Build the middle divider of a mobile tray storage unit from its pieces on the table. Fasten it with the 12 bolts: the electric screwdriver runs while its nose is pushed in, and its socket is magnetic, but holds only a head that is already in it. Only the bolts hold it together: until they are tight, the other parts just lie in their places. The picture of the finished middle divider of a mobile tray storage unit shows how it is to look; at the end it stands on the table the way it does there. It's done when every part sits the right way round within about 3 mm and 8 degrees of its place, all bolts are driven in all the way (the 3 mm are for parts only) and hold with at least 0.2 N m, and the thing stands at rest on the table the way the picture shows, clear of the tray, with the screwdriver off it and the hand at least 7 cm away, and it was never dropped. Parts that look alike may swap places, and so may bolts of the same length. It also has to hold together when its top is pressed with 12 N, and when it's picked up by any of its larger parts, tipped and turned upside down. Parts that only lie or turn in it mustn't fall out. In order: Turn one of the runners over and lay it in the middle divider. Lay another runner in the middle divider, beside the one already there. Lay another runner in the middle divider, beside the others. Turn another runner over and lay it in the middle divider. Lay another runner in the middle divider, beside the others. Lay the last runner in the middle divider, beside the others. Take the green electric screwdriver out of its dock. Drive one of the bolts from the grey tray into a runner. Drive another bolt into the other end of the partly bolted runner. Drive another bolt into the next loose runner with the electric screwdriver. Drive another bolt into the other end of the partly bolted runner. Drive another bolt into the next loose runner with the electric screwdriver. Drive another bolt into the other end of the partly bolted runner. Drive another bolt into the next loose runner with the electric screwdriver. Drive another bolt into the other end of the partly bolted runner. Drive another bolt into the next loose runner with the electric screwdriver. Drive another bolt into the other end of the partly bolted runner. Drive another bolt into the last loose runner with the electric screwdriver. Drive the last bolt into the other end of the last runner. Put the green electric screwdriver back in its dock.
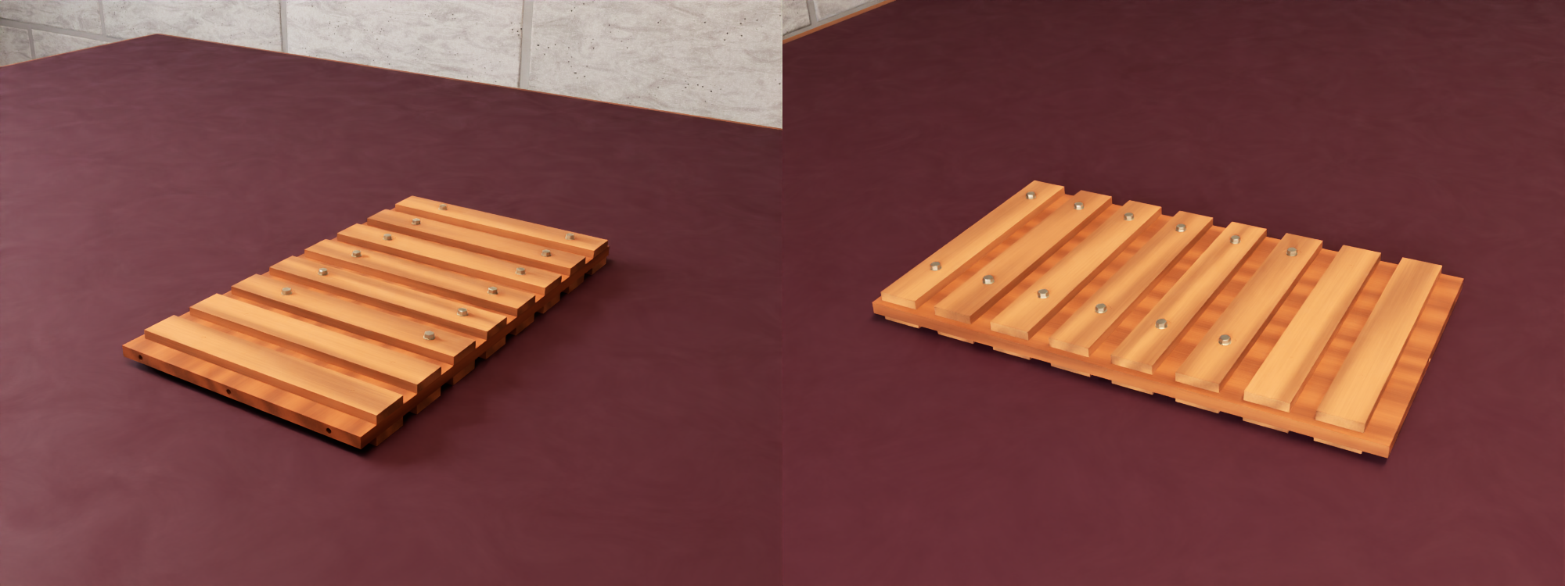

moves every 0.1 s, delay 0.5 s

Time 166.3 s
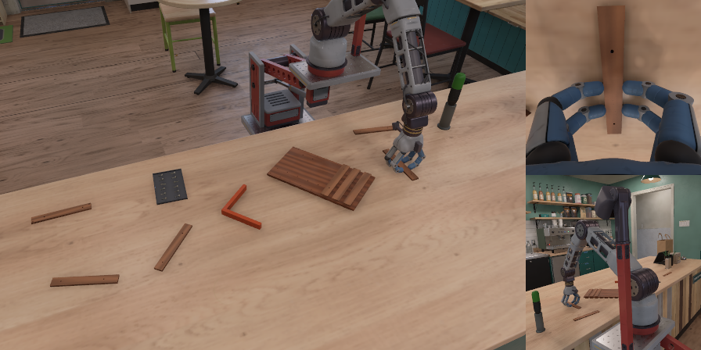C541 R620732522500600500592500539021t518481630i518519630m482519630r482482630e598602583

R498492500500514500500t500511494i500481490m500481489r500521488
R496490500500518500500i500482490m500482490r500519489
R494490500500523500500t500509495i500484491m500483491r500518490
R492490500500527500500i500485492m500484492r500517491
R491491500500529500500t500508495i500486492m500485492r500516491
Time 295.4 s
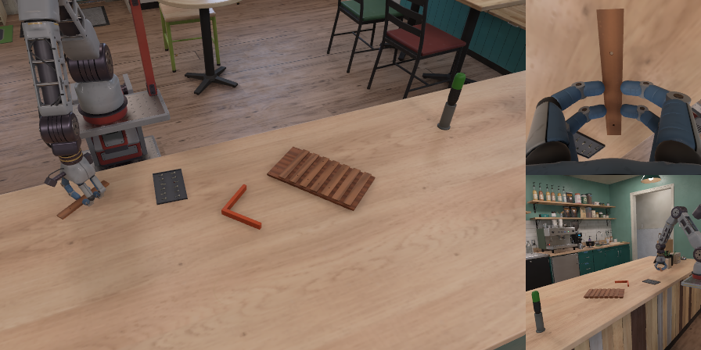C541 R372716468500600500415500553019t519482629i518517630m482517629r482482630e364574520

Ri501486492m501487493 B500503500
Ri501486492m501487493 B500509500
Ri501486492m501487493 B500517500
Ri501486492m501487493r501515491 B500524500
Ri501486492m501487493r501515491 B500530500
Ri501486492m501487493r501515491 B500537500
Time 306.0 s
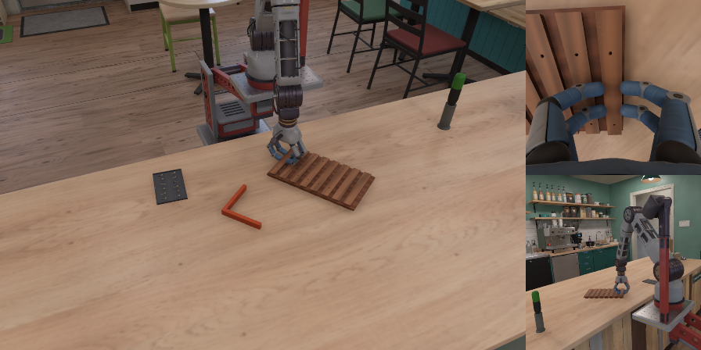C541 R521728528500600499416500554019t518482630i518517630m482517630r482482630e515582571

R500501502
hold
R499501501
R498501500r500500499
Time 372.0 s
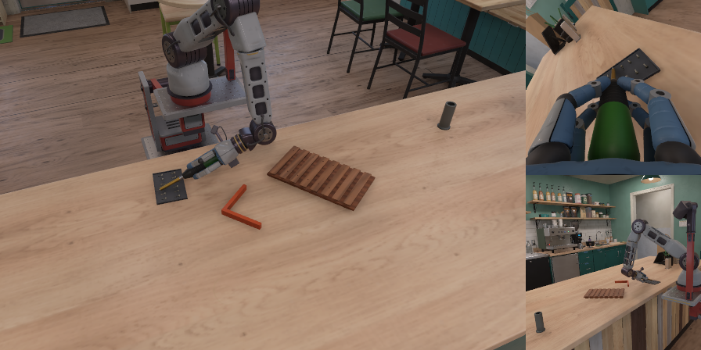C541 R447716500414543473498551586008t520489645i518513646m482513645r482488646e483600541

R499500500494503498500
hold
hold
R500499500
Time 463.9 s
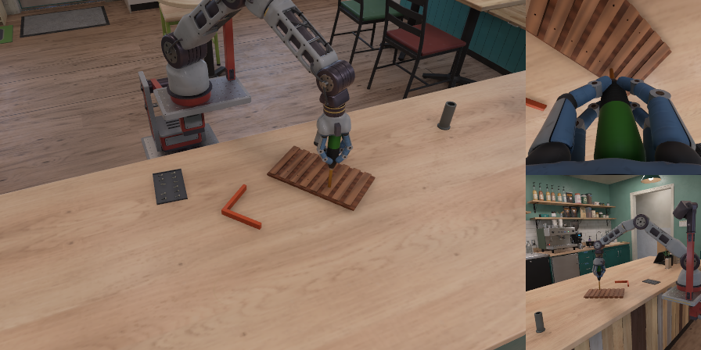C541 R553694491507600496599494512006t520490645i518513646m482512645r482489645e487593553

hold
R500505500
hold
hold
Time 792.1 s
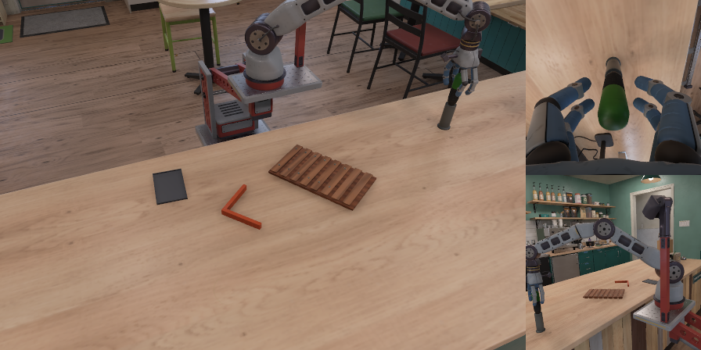C541 R674685582505600502479499598062t518461647i518539646m482539647r482461647e585602610

R500485500
R500489500
R500491500
R500494500
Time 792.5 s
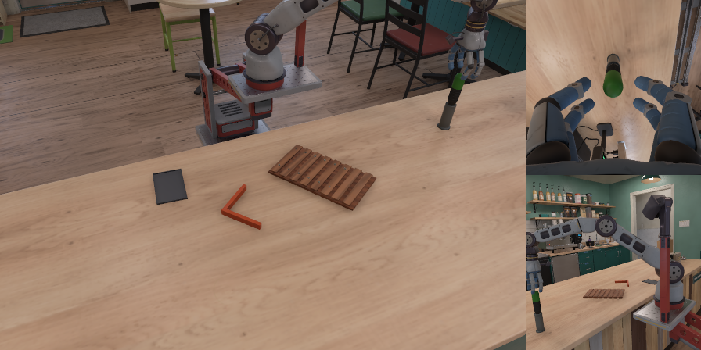C541 R674670582505600502479499598062t518461647i518539646m482539647r482461647e583598611

hold
hold
hold
hold
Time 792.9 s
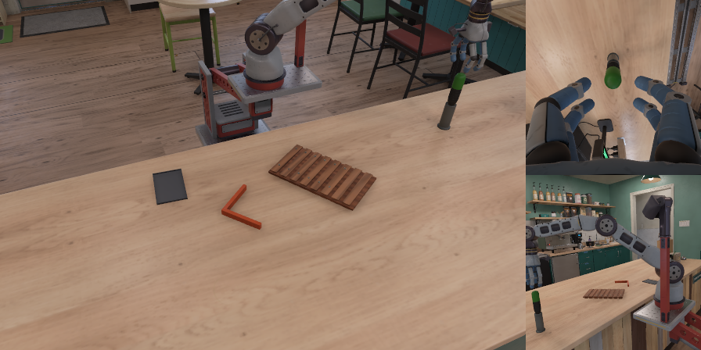C541 R674664582505600502479499598062t518461647i518539646m482539647r482461647e582598611

hold
hold
hold
hold
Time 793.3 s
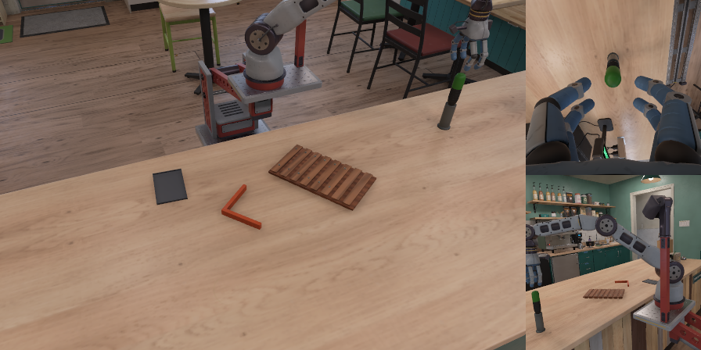C541 R674663582505600502479499598062t518461647i518539646m482539647r482461647e582598611

hold
hold
hold
hold
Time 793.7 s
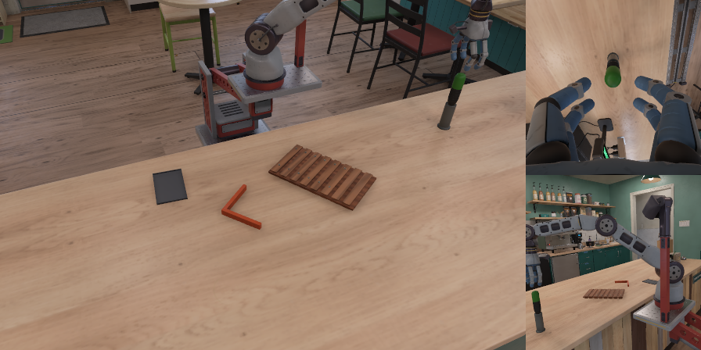C541 R674663582505600502479499598062t518461647i518539646m482539647r482461647e582598611

hold
hold
hold
hold
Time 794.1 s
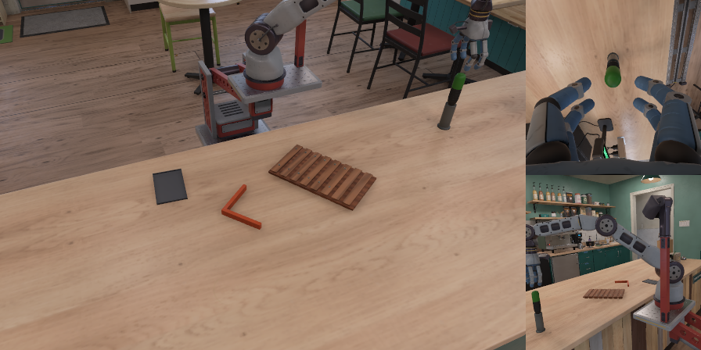C541 R674663582505600502479499598062t518461647i518539646m482539647r482461647e582598611

done
